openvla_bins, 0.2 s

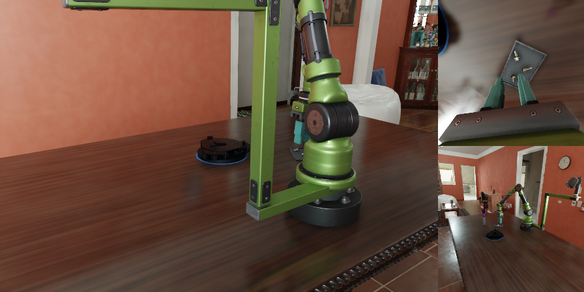R 273 -22 1136, -8 95 29, 84 -10 53, 31. Camera 1175, 0 -94 -33

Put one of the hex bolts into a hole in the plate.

129 131 129 128 129 126 84
